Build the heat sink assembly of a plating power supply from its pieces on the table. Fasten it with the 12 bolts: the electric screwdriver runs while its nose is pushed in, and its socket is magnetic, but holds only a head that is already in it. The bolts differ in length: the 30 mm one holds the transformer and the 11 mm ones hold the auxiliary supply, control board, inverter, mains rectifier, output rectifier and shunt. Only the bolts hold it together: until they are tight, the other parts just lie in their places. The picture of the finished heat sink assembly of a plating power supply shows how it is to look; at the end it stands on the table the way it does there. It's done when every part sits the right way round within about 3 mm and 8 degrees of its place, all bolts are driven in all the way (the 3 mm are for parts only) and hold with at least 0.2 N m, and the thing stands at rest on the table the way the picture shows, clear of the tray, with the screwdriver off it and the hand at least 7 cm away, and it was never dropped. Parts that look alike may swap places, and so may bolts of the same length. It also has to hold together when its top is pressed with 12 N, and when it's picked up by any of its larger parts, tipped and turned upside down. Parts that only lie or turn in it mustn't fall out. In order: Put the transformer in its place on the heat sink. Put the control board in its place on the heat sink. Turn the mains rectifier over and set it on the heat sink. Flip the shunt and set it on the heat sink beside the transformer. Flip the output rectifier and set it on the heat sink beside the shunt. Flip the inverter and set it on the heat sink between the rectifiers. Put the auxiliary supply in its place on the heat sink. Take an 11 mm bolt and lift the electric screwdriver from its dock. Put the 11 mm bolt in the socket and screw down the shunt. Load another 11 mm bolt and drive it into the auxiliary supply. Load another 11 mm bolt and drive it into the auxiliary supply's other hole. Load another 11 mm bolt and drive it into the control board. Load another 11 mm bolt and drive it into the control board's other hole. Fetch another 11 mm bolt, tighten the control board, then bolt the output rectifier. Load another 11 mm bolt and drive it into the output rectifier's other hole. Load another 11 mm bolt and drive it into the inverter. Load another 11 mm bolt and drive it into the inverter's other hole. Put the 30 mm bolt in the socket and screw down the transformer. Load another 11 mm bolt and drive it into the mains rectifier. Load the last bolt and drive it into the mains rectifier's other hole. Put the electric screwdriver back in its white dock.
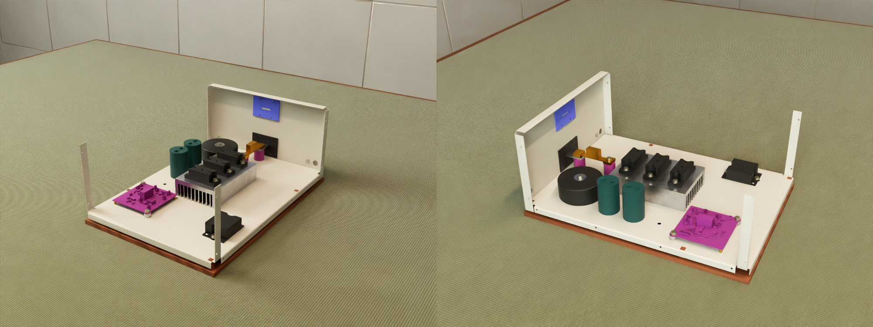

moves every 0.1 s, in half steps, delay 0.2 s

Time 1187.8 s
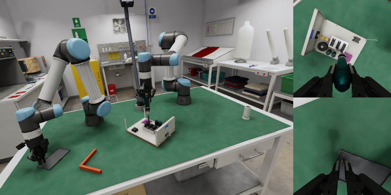C522 R341643394501599488493512599012 L490594463498600498404499527030

hold
hold
hold
L500508500
hold
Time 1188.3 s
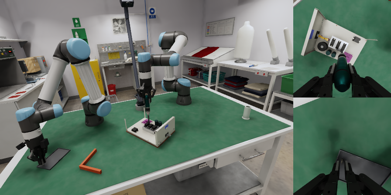C522 R341643394501599488493512599012 L490594463498600498404499527030

hold
L500508500
hold
hold
hold
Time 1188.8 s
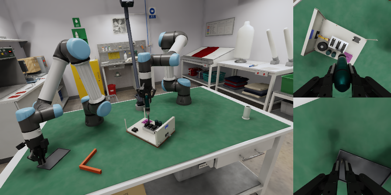C522 R341643394501599488493512599012 L490595463498600498404499527030

hold
hold
hold
hold
hold
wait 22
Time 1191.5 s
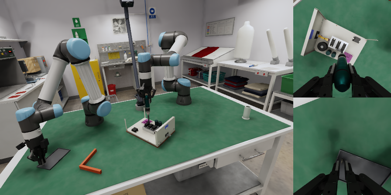C522 R341643394501599488493512599012 L490595463498600498404499527030

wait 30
R500498500500506500500
R500496500500512500500
R499496498500520500500
R496500498500526500500
R496502498500526500500
R497502500500522500500
R499502498500516500500
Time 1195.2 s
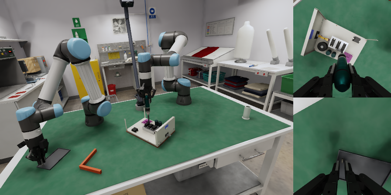C522 R341642394499599488507512599012 L490595463498600498404499527030

R500502500500510500500
R500504500500506500500
R500506500500504500500
hold
hold
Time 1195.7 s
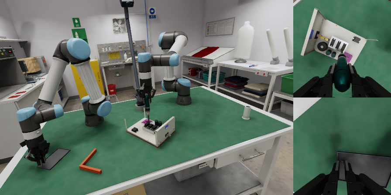C522 R340643393497599488520512597012 L490595463498600498404499527030

hold
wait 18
R500504500
R500508500
R500510500
R499506498
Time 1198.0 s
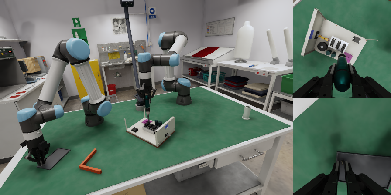C522 R340644393497599488521512597012 L490595463498600498404499527030

R500504500
R500504500
hold
R500504500500500500495
hold
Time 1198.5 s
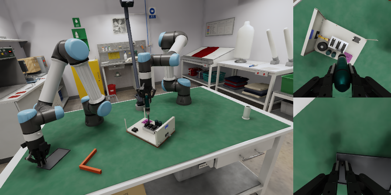C522 R340645393497599488521512597012 L490595463498600498404499527030

hold
hold
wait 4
R500504503
R502502506
R504500507
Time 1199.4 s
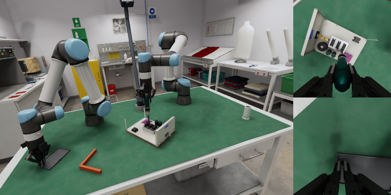C522 R340645393497599488521513597006 L490595463498600498404499527030

R504500510
R501502510
R501506507
hold
hold
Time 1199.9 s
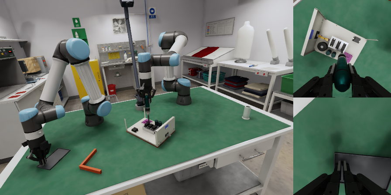C522 R341645395497599488521513597004 L490595463498600498404499527030

R501506502502500499506
hold
hold
hold
hold
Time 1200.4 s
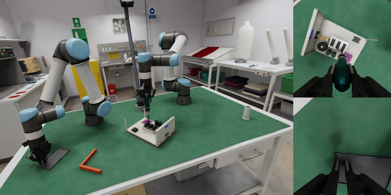C522 R341645395498599488521512597011 L490595463498600498404499527030

hold
R500498500
R500492500
R503486500501500502497
R506490498507500499500
R509498495513500497500
R512502495516500497500
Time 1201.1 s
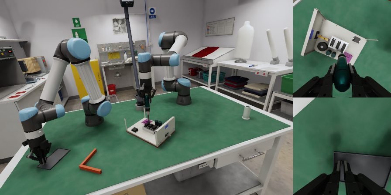C522 R341644395497599489521511597008 L490595463498600498404499527030

R513502497514500498500
R506500498509500498500
hold
hold
hold
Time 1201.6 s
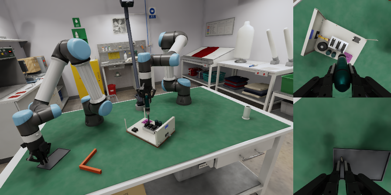C522 R343644394500600500521500598008 L490595463498600498404499527030

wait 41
R500502500500496500500
R500506500500486500500
R500510500500482500500
R500508500
R498506501
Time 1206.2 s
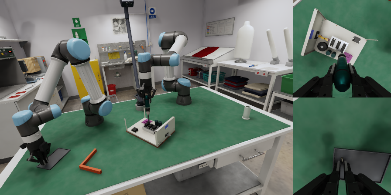C522 R343645394500600500515500599008 L490595463498600498404499527030

R500504500
R500504500
hold
R500502500500500500495
hold
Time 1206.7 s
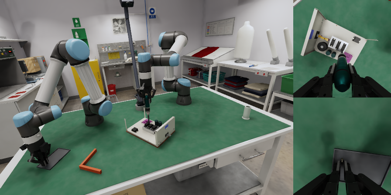C522 R343646394500600500512500599008 L490595463498600498404499527030

hold
hold
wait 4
R500498500
R500490500
R500484500
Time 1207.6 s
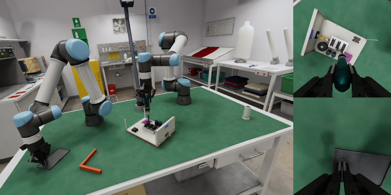C522 R343646394500600500512500599002 L490595463498600498404499527030

R500480500
R500484500
hold
hold
R500500500
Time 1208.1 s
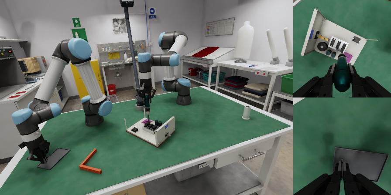C522 R343642394500600500512500599002 L490595463498600498404499527030

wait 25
R500496500 L501504502
R504482502500504497500 L501494502
R510470505500510494500 L500482500
R518468508502520490500 L497468500
R525472513505528488500 L493454498500496500500
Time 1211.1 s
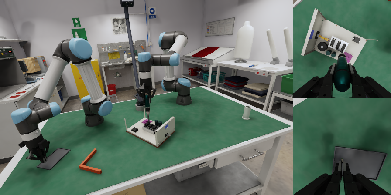C522 R344640395501600500513500599002 L490594463498600498404499527030

R529478515505532485500 L482456492500490500500
R532484515505534485500 L471460485500484500500
R532488515507534483500 L462464480500480500500
R530490516508532482500 L456468477500476500500
R530490516510534484500 L455472476500474500500
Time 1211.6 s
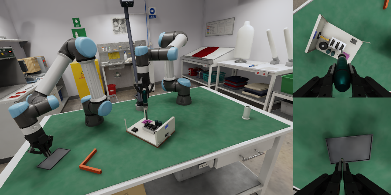C522 R351633398512599501538494592002 L486584461498600498402499520030

R532492515510534484500 L455476476500474500500
R532494515510532484500 L453480477501474502500
R530494516512532484500 L455480478501474502500
R530494516514532485500 L455480478500474500500
R529494515514532485500 L453482477500476500500
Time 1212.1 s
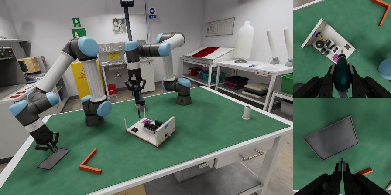C522 R359631402528596503563480575002 L474577455499600498400499496030

R532494515515532484500 L453482477500476500500
R532494515517530483500 L452482475498474501500
R532494515517530483500 L452482475498474501500
R529496515517530486500 L455482476500474500500
R530496516519530486500 L453482477500474500500
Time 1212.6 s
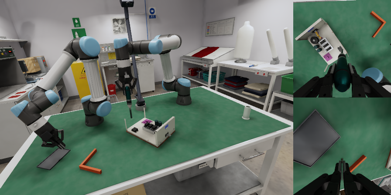C522 R368629407542591505578461549002 L461572448500600498404499472030

R530496516521528484500 L455482478500474500500
R532494515521528484500 L453482477500474500500
R532494515521528484500 L452482475498474501500
R530494516522528486500 L453484477498474501500
R530496516522526486500 L453486477500474500500
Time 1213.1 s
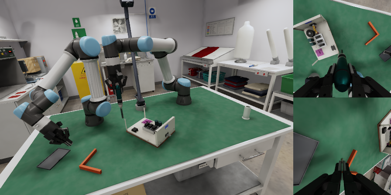C522 R376628411555583507581444518002 L448567442501600498414500449030

R530494513522526486500 L455490476500474500500
R530494516525526486500 L456496477500476500500
R530494516527524485500 L462500480500480500500
R532496515527524485500 L468508485500484500500
R530494513527524485500 L481514490498488501500
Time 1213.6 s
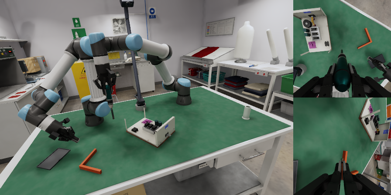C522 R385626415567573508574434484002 L436564436502600497429499430030

R530494516528522486500 L490520495
R530494516528520486500 L496518498501498502500
R529494515528520486500 L500514500
R529494515531520487500 L500510500500500500500
R530496516531518487500 L500506500
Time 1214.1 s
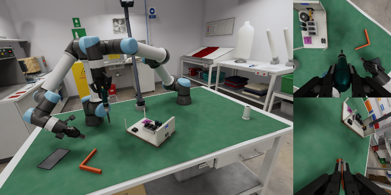C522 R393625419578562510558434452002 L431569434502600498436499423030

R532494515531518487500
R532494515531518487500 L500500500
R532494515532516488500
R530494516532514488500
R532494515532514488500
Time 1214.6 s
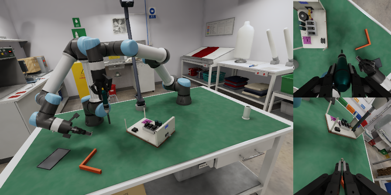C522 R402623423587548511539446425002 L431570433501600498436499423030

R532496515532514488500
R533496516534514487500
R536494517534512487500
R537494515534510487500
R539496517534510487500
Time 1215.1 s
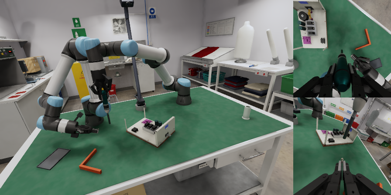C522 R411622428593534512523470408002 L431571434502600498436499423030

R541498517532508488500
R542500514526506490500
R538502510516504494500
R533502508509502498500
R525502505
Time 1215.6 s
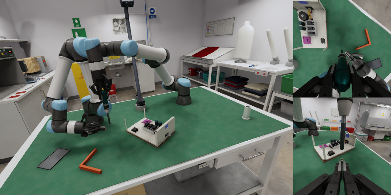C522 R422621432597521512513496401002 L431571434502600498436499423030

R515502502
R506502500
hold
R500500500
hold
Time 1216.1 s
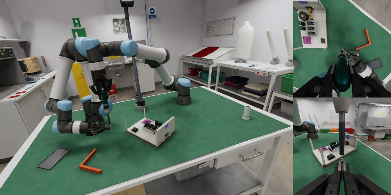C522 R428621433597519512513500401002 L431571434502600498436499423030

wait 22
L500500500
L502508499
L500514497
L500512500
L500506503
L498502501
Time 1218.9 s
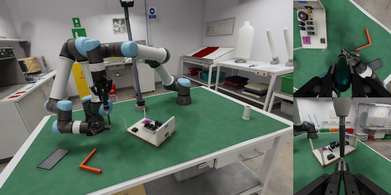C522 R428621433597519512512500401002 L431573433502600498436499423030

L499502498
hold
L502500499
hold
L500502500
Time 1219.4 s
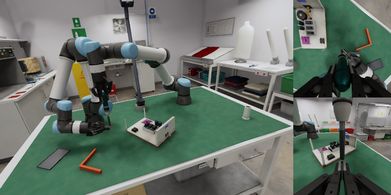C522 R428622433597519512512500401002 L430574433502600498436499423030

hold
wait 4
R500498500502500499500
hold
hold
hold
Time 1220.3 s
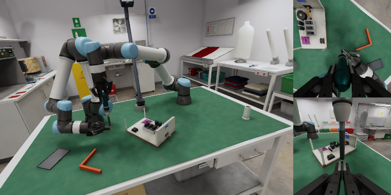C522 R428622433597519512512500401002 L431574433502600498436499423030

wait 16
L500498500
hold
L500498500500510500500
L500500500500522500500
L500500500500526500500
L501500502500528500500
L501500502500528500500
L500500500500526500500
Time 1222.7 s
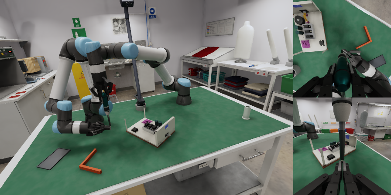C522 R428622433597519512512500401002 L431574433501600498426499432030

L500498500500518500500
L500498500500508500500
L500498500500512500500
L500500500500522500500
L500500500500526500500
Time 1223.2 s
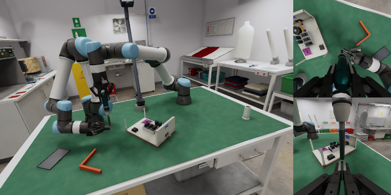C522 R428621433597519512512500401002 L431574433501600497415499448030

L500500500500526500500
L500500500500528500500
L500500500500528500500
L500500500500528500500
L500500500500528500500
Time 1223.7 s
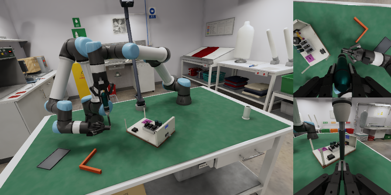C522 R428621433597519512512500401002 L431574433500600497405499469030

L500498500500528500500
L498496501500528500500
L500496500500528500500
L500498500500528500500
L500498500500528500500
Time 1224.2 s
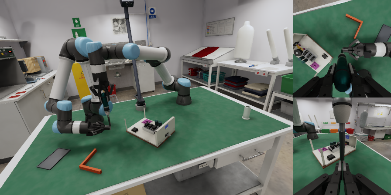C522 R428621433597519512512500401002 L431574433499600497400499496030

L501498502498528501500
L501496502498528501500
L500496500500528500500
L499496498500528500500
L499498498500526500500
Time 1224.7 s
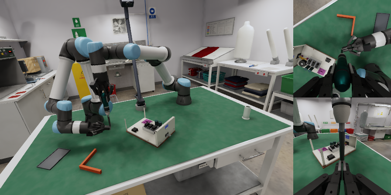C522 R428621433598519512512500401002 L431574434498600497403499523030

L500498500500518500500
hold
L500498500501496502500
L500498500501488502500
L498498501500484500500
